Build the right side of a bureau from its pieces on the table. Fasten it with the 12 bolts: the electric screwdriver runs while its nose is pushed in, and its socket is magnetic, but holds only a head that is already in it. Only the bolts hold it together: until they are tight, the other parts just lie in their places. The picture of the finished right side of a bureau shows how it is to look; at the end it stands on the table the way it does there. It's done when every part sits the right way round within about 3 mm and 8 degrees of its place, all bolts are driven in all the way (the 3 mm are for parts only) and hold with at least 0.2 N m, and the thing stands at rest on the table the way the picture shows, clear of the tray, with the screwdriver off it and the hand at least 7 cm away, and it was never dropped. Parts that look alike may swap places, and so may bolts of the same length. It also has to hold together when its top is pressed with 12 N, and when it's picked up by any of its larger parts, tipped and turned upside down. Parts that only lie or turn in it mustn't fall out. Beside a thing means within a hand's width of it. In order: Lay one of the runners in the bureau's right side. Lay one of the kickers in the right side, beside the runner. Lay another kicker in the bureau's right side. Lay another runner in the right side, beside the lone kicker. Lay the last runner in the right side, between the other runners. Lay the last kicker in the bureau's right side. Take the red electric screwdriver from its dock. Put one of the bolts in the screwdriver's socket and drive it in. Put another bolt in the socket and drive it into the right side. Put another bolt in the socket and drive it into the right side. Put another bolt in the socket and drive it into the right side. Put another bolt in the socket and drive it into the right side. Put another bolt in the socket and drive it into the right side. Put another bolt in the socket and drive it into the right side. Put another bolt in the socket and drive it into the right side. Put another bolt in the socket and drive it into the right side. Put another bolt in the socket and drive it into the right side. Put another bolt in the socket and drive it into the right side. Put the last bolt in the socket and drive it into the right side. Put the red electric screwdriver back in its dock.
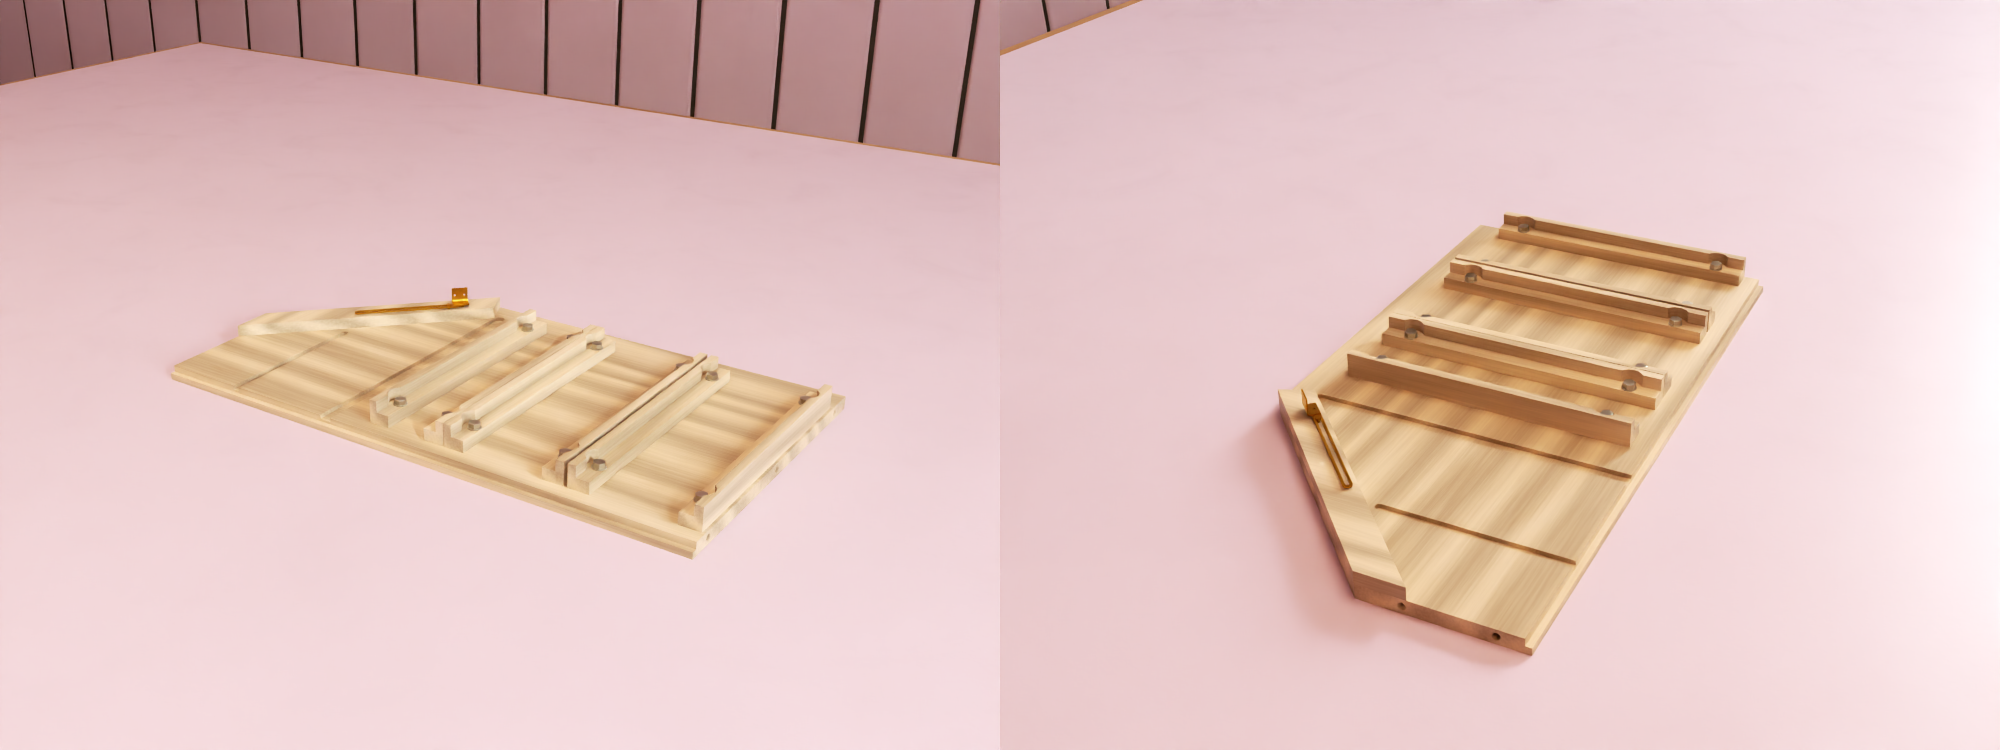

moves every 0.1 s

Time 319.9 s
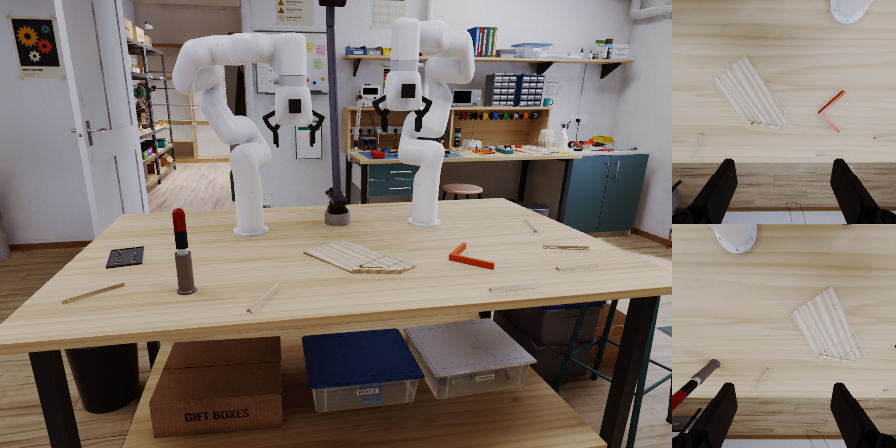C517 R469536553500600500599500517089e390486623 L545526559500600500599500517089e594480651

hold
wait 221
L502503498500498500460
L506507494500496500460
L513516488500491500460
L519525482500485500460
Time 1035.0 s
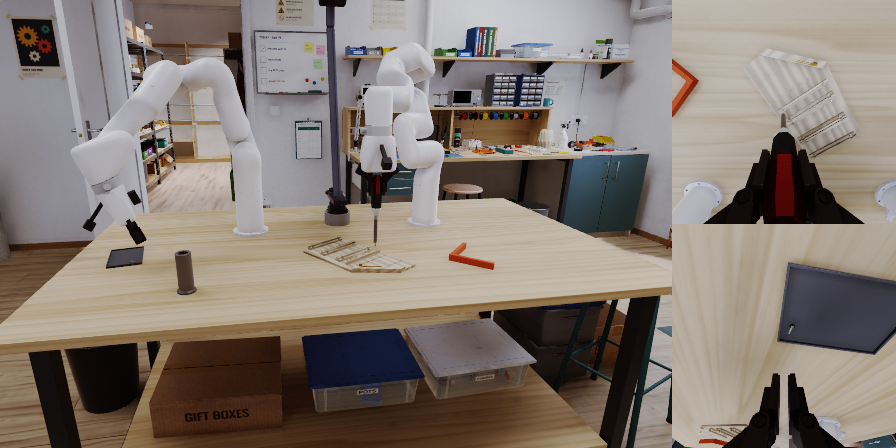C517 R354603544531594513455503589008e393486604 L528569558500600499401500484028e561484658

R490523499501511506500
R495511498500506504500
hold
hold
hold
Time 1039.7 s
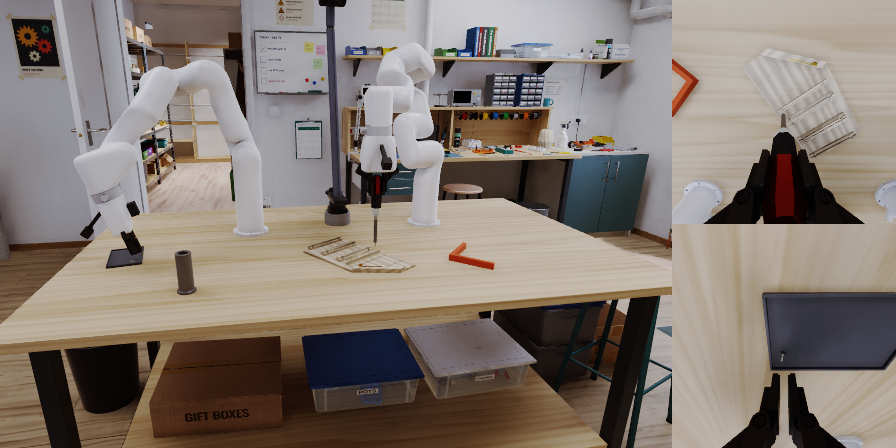C517 R351609544527596510465500594008e390487603 L528569558500600499401500484028e561484658

hold
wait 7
R500501500 L500500500
R500503500 L500501498
R500507500 L500503497
R500511500 L501504497
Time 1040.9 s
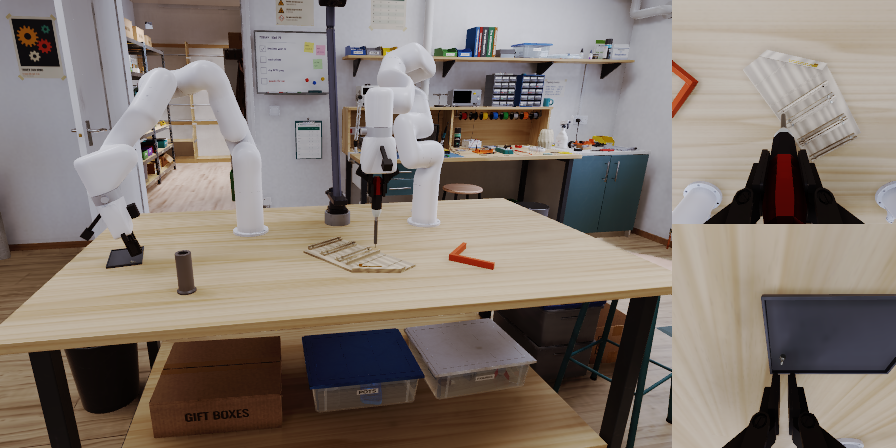C517 R351611544527596510465500594008e389488603 L528570557500600499401500483028e561483657

R500513500 L500506498
R500510500 L500506499
R500506500500500500503 L499504499
R500504499500500500503 L499503500
R500503499500500500503
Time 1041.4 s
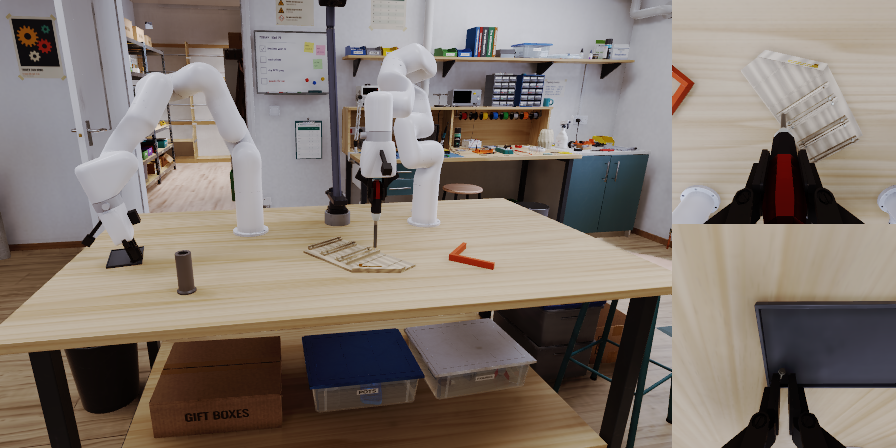C517 R350615544527596511465500594011e386490602 L528572557500600499401500484028e562483655

R500501499500500500503 L500501500
R501501498500499500497
L501500499
R501501499499500501500
R498501500498500505500e509495499 L501500501
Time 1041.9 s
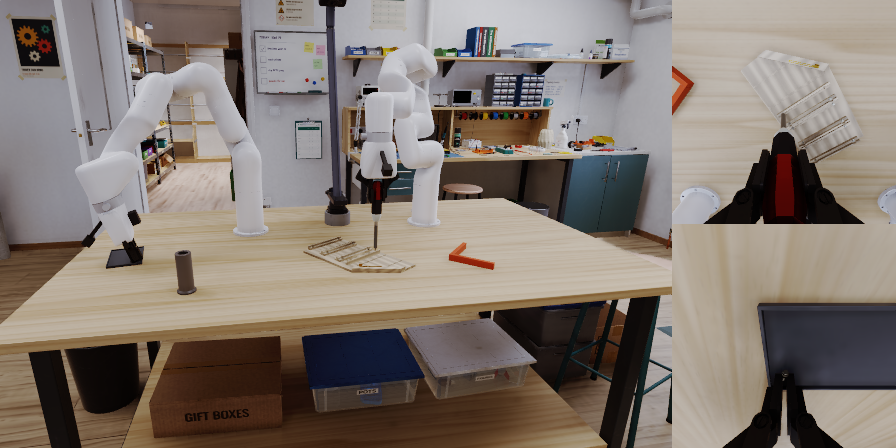C517 R351615543526596510465500594005e386490602 L528573557500600499401500484028e562483654

R497501499497500508500 L500500502
R495500498497500506500 L499500502
R494500498 L498500500
R497500499499500504500 L500499498
R499501500498500507500 L501499498
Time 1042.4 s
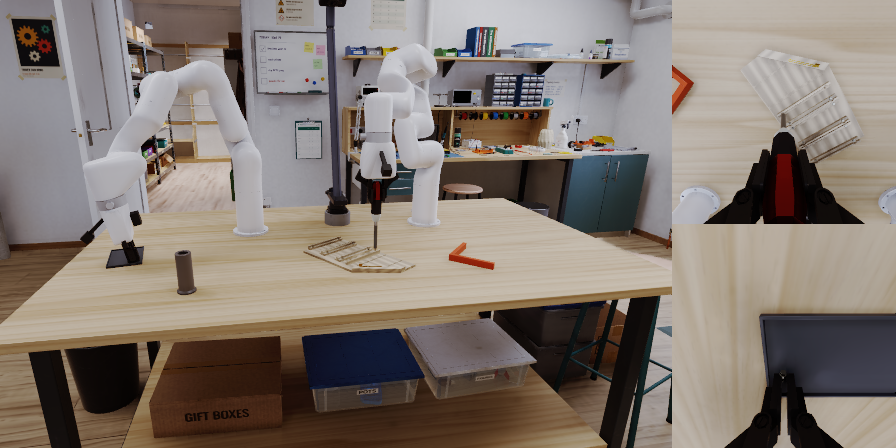C517 R349615543516598507464500593005e389488602 L528573557500600499401500484028e562483655

R501501501497500508500 L502499499
R500501502497500507500e508495506 L502500501
R500502503497500507500 L500500502
R499502503497500507500 L498500502
R500502501498500505500
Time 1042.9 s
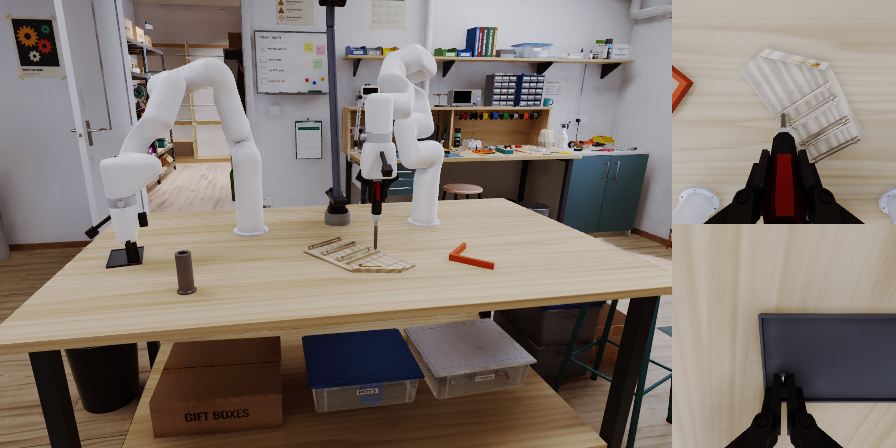C517 R349616544503600501464500593005e394485604 L528573557500600499401500484028e562483655

L500500499
R500499501500500500497
hold
R500502500500500500503
R500502499500500500495
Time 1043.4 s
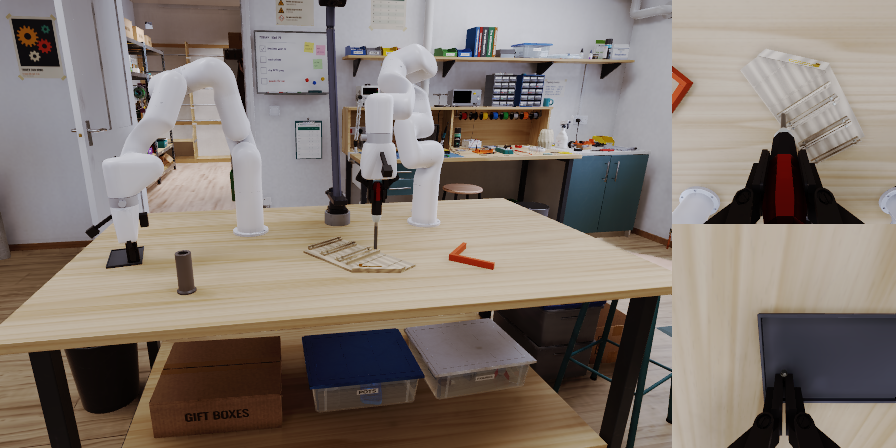C517 R349616544502600501464500593003e395485604 L528573557500600499401500484028e562483655

hold
R500501500
hold
hold
hold
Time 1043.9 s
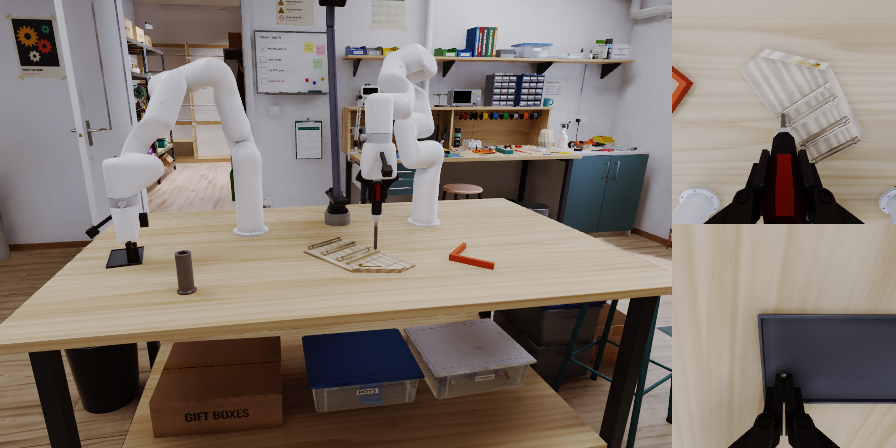C517 R348616544502600501464500593002e394485604 L528573557500600499401500484028e562483655

hold
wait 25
R501499500 L500501500
R501495500 L500503499
R502487500500499500500 L500504500
R505481500500496499500 L500504500
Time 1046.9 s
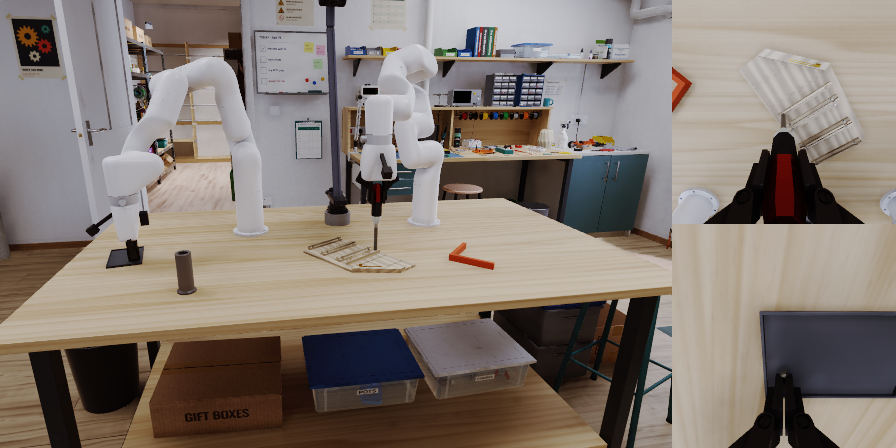C517 R349614544502600501464500593002e397484605 L528575557500600499401500484028e562483654

R514481501501489497500 L500505501
R526485503502482495500 L500506501
R537491505501474494500 L500506501
R545497507501469492500 L501506501
R548499508501467491500
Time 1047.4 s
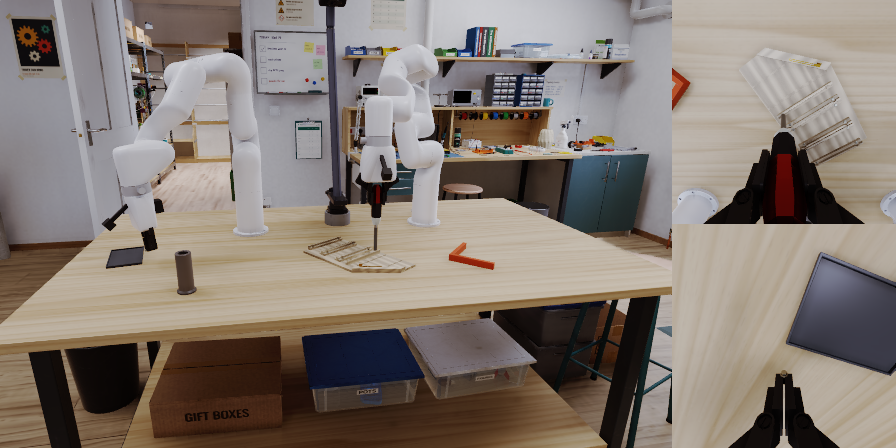C517 R364607546510599505433503574002e409480607 L528575557500600500401500483028e563482653

R549499508500466491500 L500505501
R549498508498467490500
R548498507498468489500e524499505 L499505501
R548499506497467489500
R548501508497468488500 L500505501
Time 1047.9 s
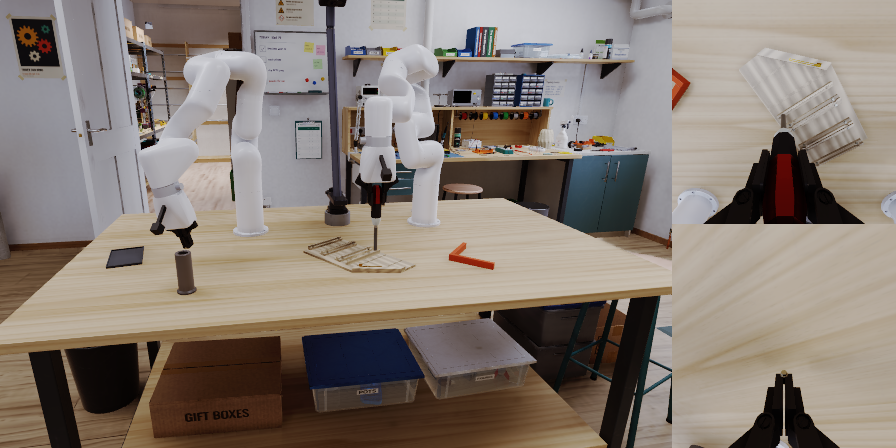C517 R390606550522597512404519521002e424479609 L528576557500600500401500483028e563482653

R548501507496468488500
R548501507495468488500e512500508
R550500507494468487500
R550499507493469486500
R549499506492469486500
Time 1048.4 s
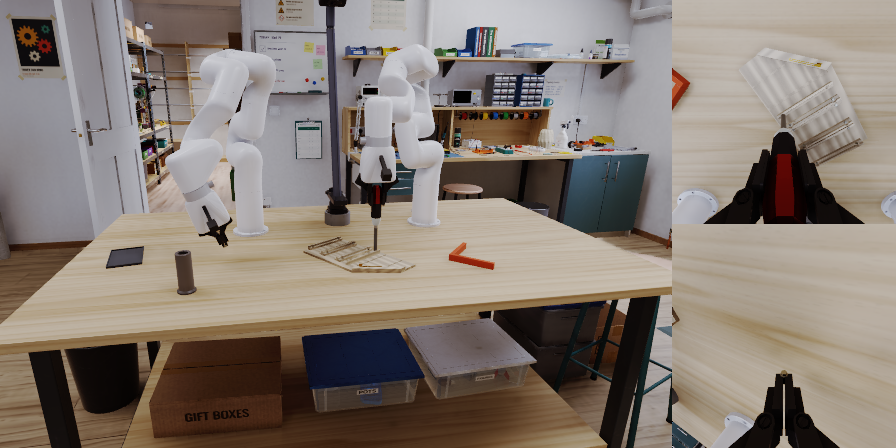C517 R416607554533592519415538463002e432480613 L528576557500600500401500483028e563482653

R548498506491469485500e503500507
R549498507491470485500
R548499508490471485500 L500505501
R549499507489470484500
R547498506489471483500
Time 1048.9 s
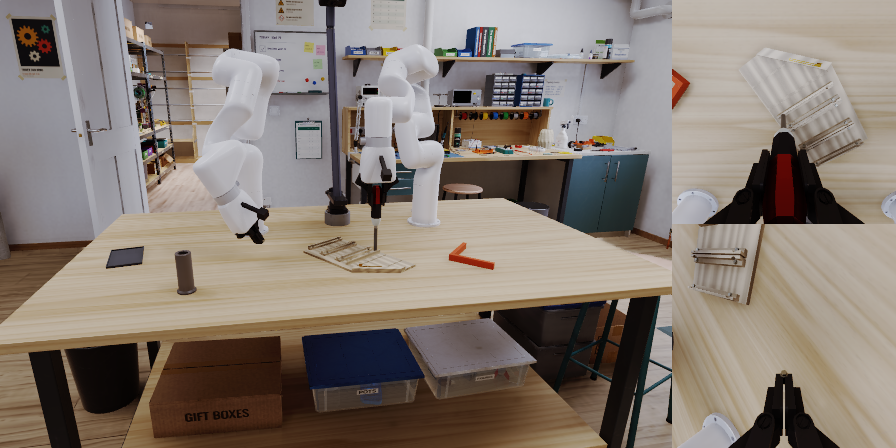C517 R441606557545586525460544420002e434480616 L528576557500600499401500483028e563482653

R548497506488472483500e492499498 L501505501
R548497506487473483500
R549498506486473483500
R550499507486473482500 L500505500
R548499507485474482500
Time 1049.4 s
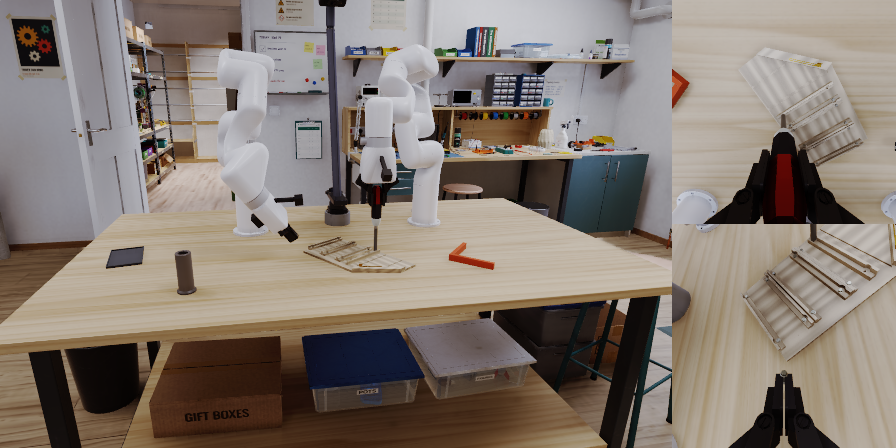C517 R467605561555577532518526405002e431479613 L528576557500600500401500483028e563482653

R544500507486477483500 L500505501
R536504505488482486500
R527510504491487490500
R515515502495494494500
R507517501498498497500e485507471
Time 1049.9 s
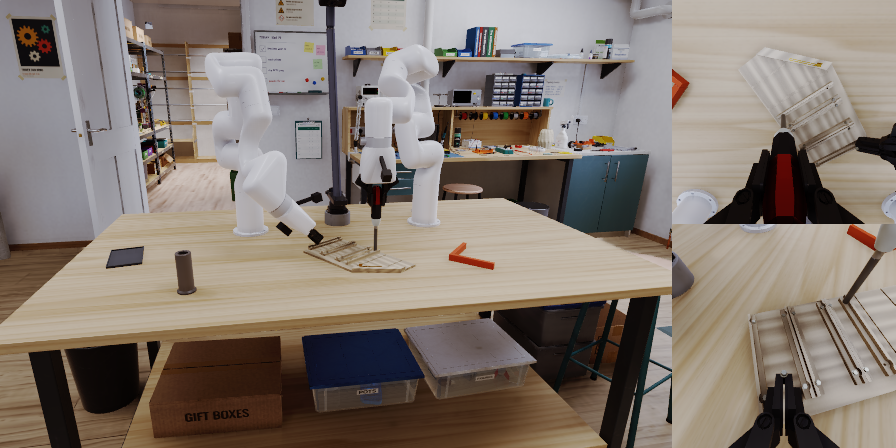C517 R484609564561571536549501413002e423481600 L528576557500600500401500483028e563482653

R502515499
R501511499499500501500
R499507499 L500505501
R499505500
hold
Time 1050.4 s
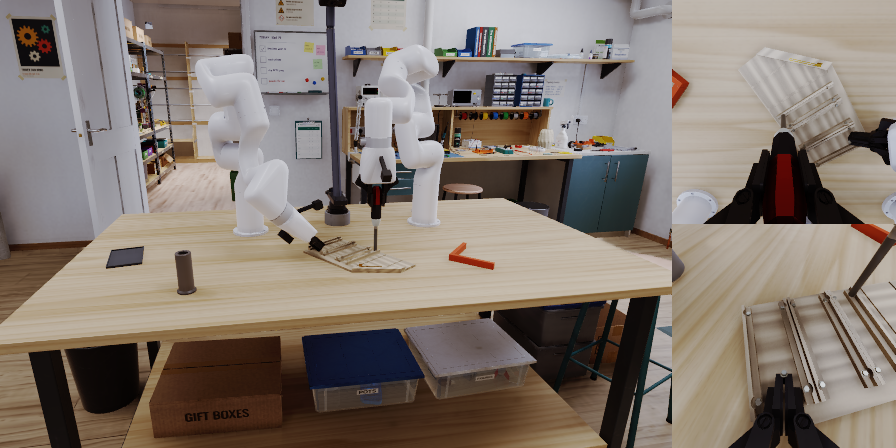C517 R484614564562570535550500413002e420483592 L528576557500600499401500483028e563482653

R499504499 L501505501
hold
hold
hold
hold
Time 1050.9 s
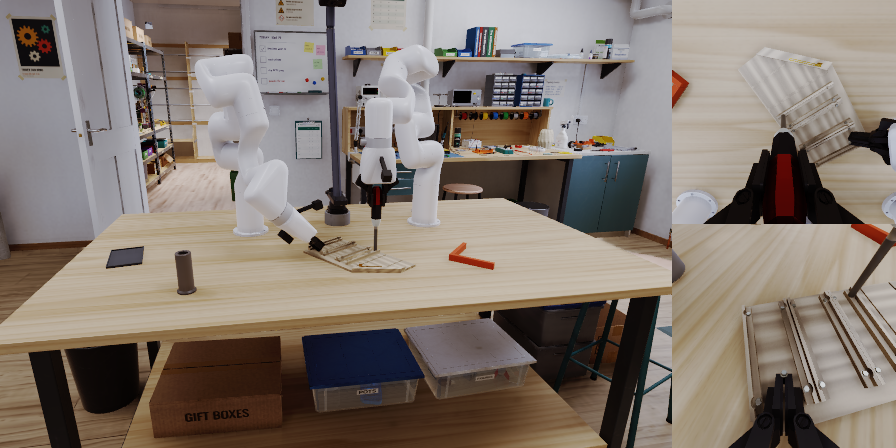C517 R484614564562570536550500413002e419483592 L528577557500600499401500483028e563482653

hold
hold
hold
hold
L500503501
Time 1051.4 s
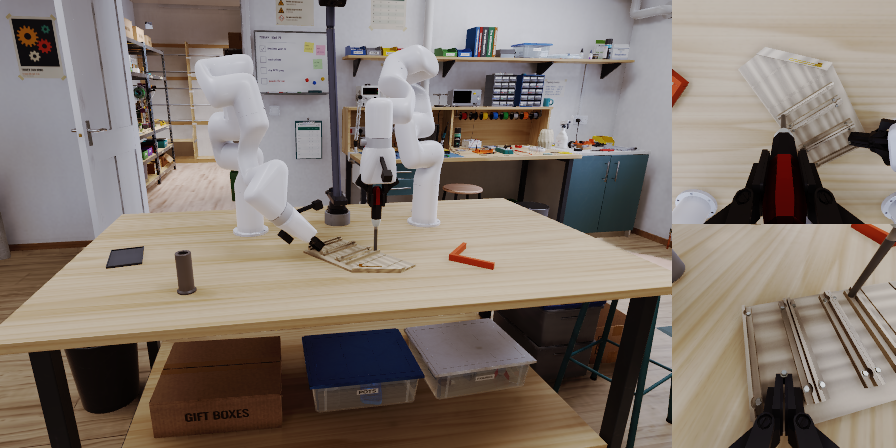C517 R484614564562570536550500413002e419483592 L528577557500600499401500483028e563482653

L500501501
L500500500
L500499500
hold
hold
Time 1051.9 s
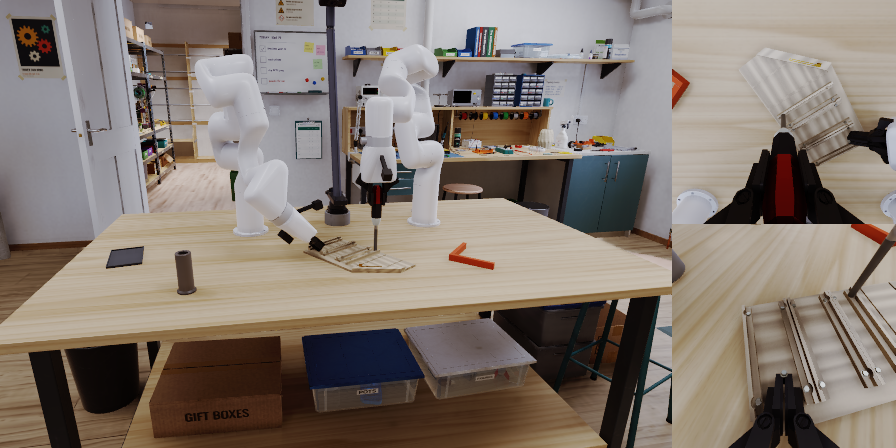C517 R484614564562570536550500413002e419483592 L528576557500600499401500483028e563482653

hold
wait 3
L500500500
L500498500
L499492500
L499483500
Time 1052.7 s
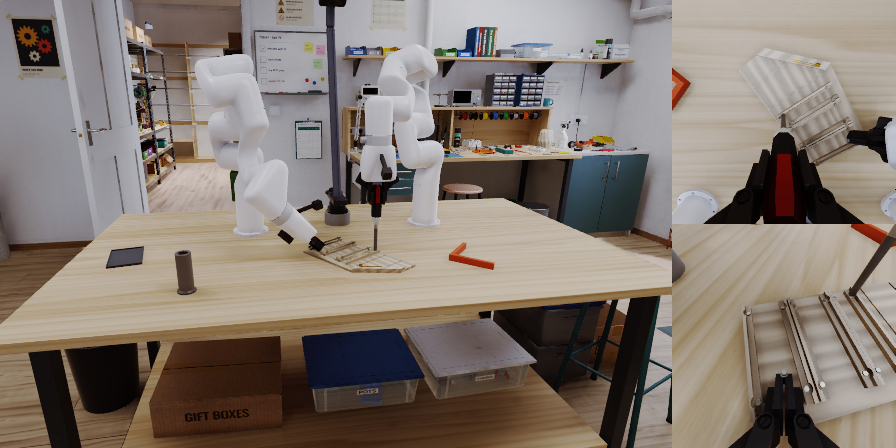C517 R484614564562570536550500413002e419483592 L528574557500600499401500484028e563483654

R499502499 L494474498
R499499499 L487471497e497501500
R497493496501501498500 L475470495
R495485492504500492500 L464472494
R491480486509500485500 L457477494e506496473
